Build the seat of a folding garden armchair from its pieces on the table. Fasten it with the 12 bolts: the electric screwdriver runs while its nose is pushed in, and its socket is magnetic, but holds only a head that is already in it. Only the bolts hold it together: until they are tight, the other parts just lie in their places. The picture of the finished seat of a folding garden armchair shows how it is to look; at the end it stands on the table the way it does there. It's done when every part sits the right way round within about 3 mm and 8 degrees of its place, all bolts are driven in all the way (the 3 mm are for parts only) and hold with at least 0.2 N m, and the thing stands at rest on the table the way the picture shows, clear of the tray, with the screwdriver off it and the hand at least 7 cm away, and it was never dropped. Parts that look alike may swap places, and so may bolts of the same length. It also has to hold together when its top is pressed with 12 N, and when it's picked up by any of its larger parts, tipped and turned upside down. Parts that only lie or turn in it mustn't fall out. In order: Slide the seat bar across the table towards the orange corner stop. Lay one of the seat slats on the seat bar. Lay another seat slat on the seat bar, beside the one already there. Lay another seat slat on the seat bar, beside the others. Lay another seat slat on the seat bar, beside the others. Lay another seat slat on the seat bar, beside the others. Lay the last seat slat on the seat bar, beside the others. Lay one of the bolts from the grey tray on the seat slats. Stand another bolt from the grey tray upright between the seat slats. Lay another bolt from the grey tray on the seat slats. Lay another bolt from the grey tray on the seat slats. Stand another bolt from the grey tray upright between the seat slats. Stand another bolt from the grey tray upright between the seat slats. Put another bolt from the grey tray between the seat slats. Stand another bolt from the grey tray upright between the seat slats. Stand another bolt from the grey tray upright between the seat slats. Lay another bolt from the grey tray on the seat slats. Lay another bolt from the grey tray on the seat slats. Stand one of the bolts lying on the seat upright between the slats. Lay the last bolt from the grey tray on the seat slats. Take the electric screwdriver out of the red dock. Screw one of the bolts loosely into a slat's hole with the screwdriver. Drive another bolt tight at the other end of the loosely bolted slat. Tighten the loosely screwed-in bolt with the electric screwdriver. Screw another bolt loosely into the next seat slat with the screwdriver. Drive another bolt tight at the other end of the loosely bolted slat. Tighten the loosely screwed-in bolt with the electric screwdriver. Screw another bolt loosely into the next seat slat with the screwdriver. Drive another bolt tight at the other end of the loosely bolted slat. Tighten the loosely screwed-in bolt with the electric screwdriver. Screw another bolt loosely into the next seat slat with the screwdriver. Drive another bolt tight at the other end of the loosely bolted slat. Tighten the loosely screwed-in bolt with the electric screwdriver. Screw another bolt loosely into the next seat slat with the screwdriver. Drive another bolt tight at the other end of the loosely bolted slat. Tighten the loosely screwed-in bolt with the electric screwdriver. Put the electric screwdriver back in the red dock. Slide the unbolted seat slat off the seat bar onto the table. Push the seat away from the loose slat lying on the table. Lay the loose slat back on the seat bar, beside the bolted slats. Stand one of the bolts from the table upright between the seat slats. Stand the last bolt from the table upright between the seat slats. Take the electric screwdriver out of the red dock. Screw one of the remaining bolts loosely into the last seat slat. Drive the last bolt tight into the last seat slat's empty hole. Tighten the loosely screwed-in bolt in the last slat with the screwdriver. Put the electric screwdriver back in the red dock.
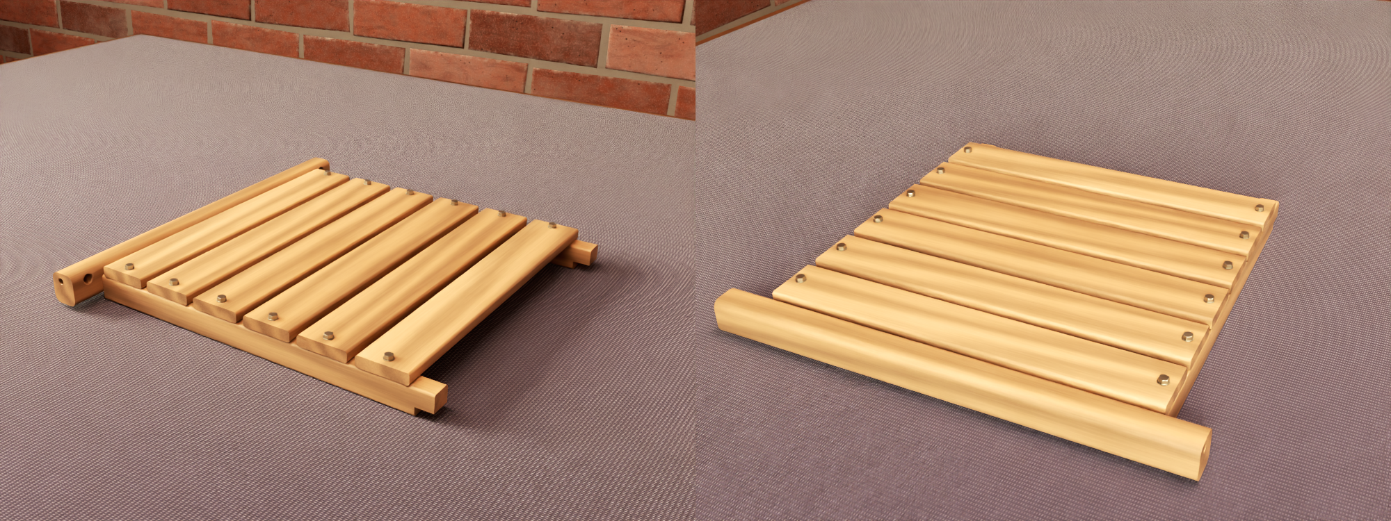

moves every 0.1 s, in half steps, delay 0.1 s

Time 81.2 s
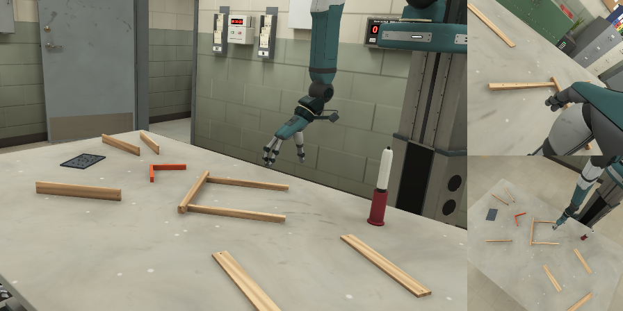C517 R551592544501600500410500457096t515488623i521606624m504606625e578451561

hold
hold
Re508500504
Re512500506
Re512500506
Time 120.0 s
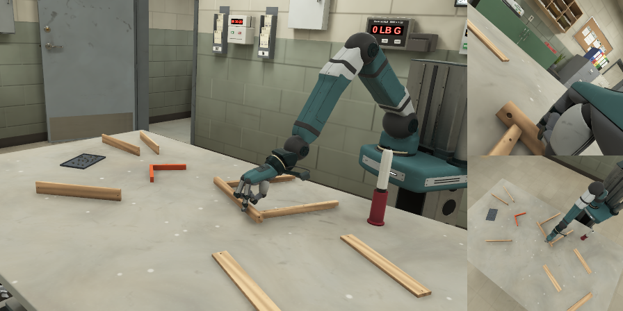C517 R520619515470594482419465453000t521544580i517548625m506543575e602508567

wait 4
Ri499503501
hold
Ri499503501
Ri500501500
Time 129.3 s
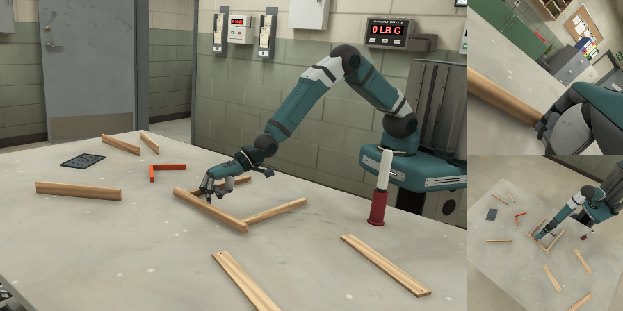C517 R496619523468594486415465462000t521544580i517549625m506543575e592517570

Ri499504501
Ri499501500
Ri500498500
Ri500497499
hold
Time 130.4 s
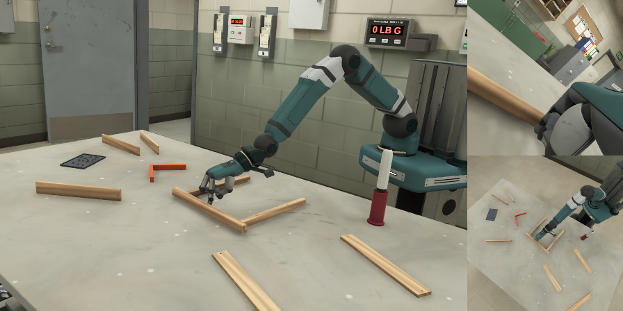C517 R495619523468594486415465462000t521544580i518546624m506543575e592517570

hold
hold
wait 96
R502488502
R504468502
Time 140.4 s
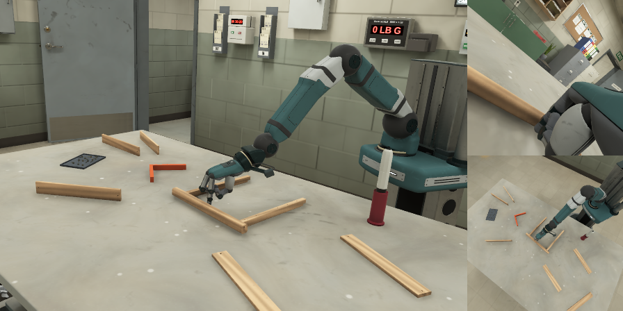C517 R496619523468594486415465462000t521544580i518548624m506543575e592517570

R512450504
R526446504
R548458504500498500500
R572480502500494500500
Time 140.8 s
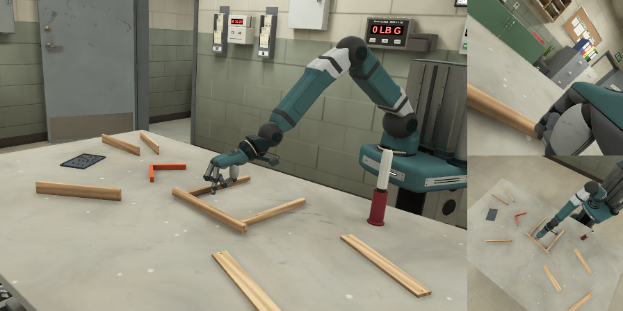C517 R499609524467593485415464461000t521544580i518548625m506543575e596511572

R590496498502492500500
R594500494500492498500
R596500494500492498500
R596502496500492500500
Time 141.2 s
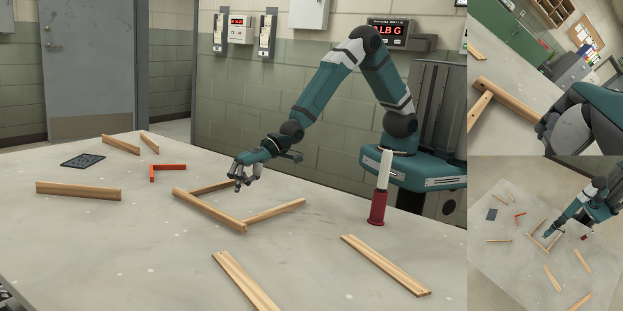C517 R517608523468593484417464457000t521544580i518548625m506543575e605502573

R598502496500490500500
R598500496500490498500
R592500496500490498500
R584500498500490500500
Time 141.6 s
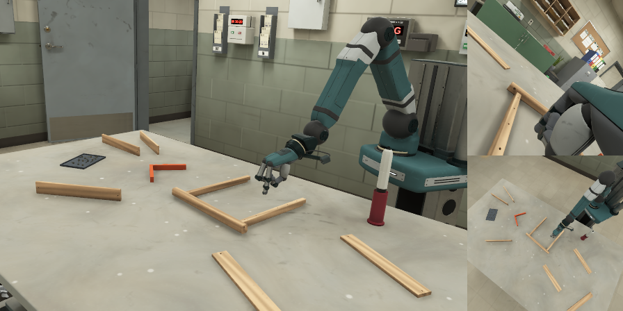C517 R537608523469593482420464452000t521544580i518548625m506543575e615496574

R570500496500490500500
R554500496500492498500
R534502494
hold
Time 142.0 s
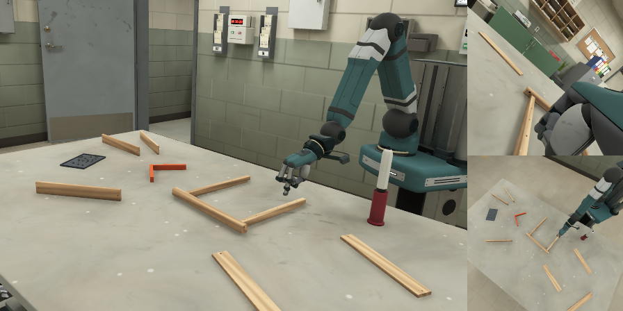C517 R551608523470593480423464447000t521544580i518548625m506543575e622492575

R504500498
hold
hold
hold
hold
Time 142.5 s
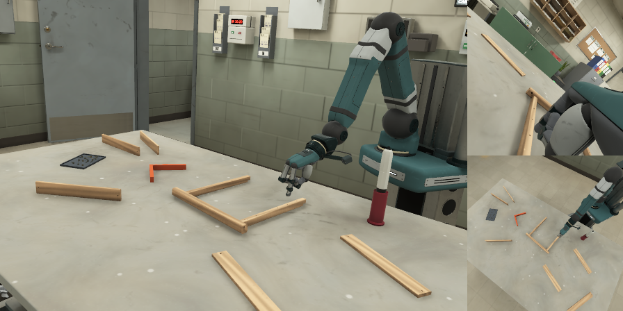C517 R552608522471593480423465447000t521544580i518548625m506543575e622492575

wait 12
R502512496500498500500
R504532490
R506544488500496500500
R506546492
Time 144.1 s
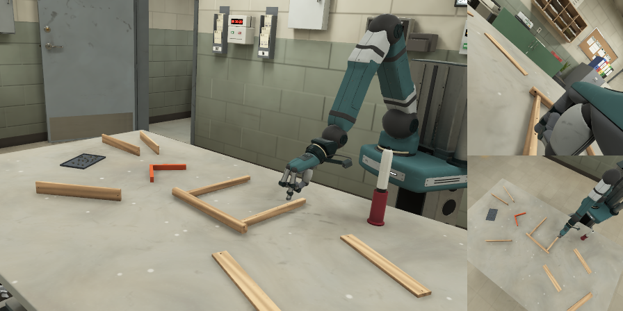C517 R552614521471594480424465446000t521544580i518548625m506543575e618495572

R504540500
R498534506500502500500
R492522512500504500500
R488510522500506500500
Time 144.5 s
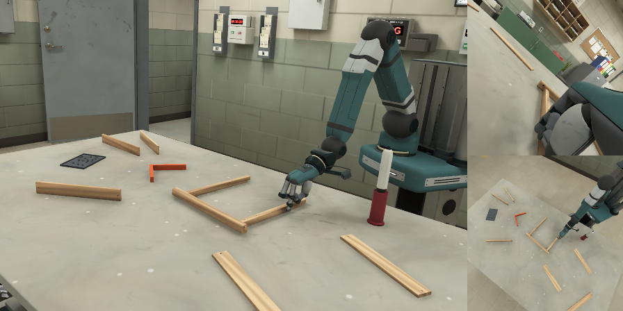C517 R552620521471594480424465446000t521544580i518548625m506543575e614498569

R484500536500508500500
R478498550500512500500
R472500560500514500500i499501500
R470504564500516500500
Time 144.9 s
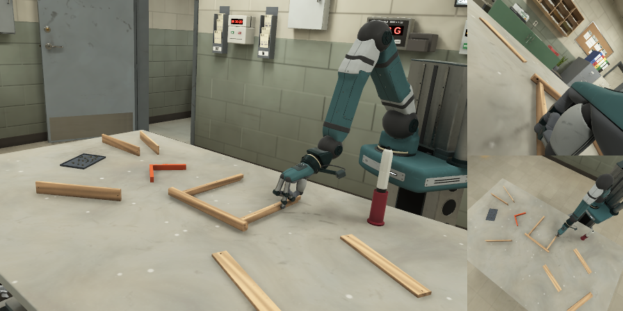C517 R549621529470594482420465451000t521544580i518547624m506543575e612499571

R468504562500516500500
R464502564500516500500
R462500562500516500500i499502501
R460500560500516500500
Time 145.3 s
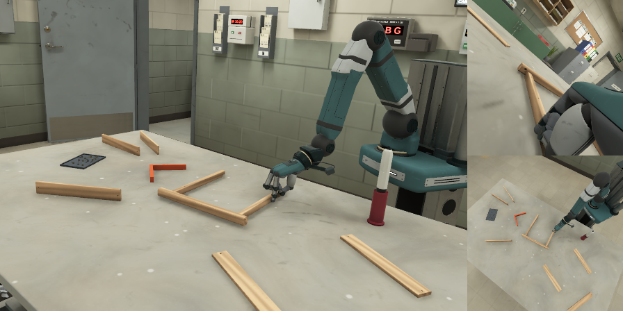C517 R542621542468594485415465461000t521544580i518545624m506543575e609499576

R458500558500514500500
R456500556502514500500i499503501
R456498550502514500500
R458498542500512500500
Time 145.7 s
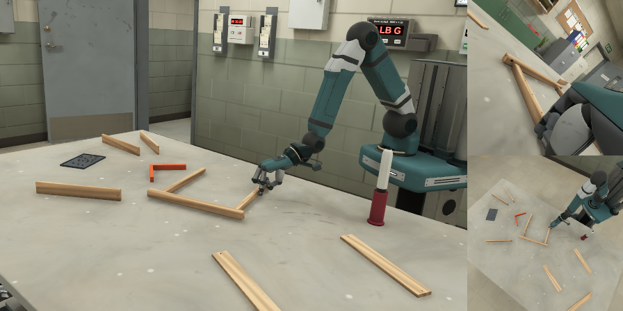C517 R532621554467594489411465471000t521544580i517547624m506543575e605500582

R466498534500510500500
R472500528
R482500518500504502500i500502501
hold
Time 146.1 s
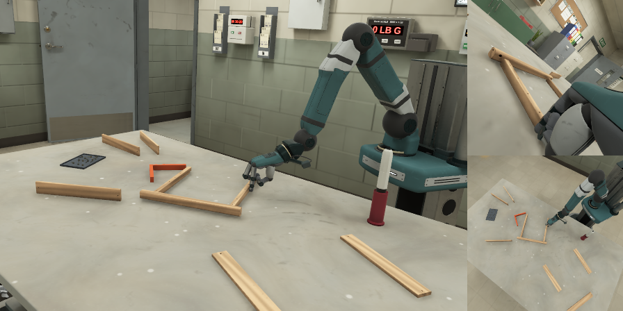C517 R527621559466594491410465475000t521544580i517547624m506543575e604501584

hold
hold
hold
Ri499503501
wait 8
Ri499501500
hold
hold
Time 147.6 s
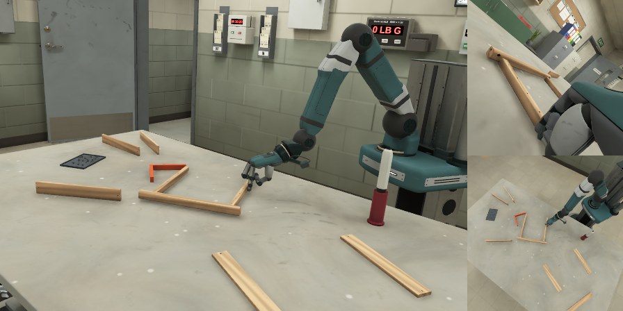C517 R527621559466593491410464476000t521544580i517548625m506543575e603501584

Ri499502501
Ri499503501
hold
Ri499501500
hold
Ri499502501
Ri499503501
hold
Ri500501500
hold
Ri500498499
hold
